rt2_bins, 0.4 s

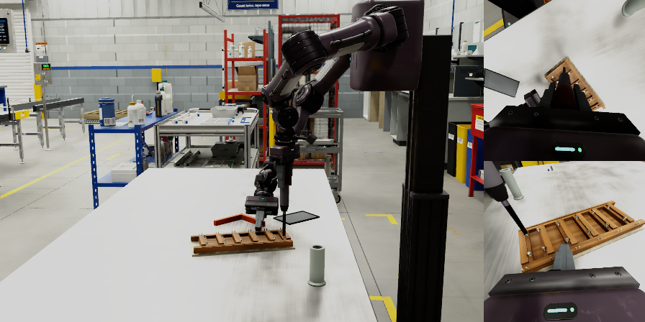R 437 73 801, 8 85 -51, 100 -9 1, 0. L 350 143 967, 0 0 -100, 49 87 0, 35. Base. Camera 343 1708 1336, 9 -98 -19, -100 -9 -1

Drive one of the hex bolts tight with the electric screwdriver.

0 128 128 128 128 128 128 255 128 128 125 127 127 127 255 128 128 128
